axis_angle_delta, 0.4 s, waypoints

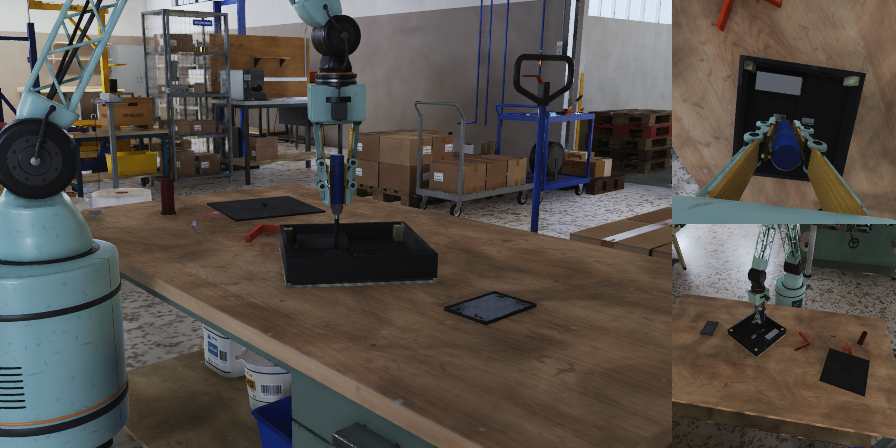R 366 -502 160, 3 0 -100, 28 -96 1, 31. Base. Camera -1076 -732 419, 96 15 -22, 16 -99 0

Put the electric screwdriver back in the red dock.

position: -0.1 0.0 0.1; rotation: -0.67 0.74 0.02 0.5; gripper: 0.0
base: 0.0 0.0 0.0
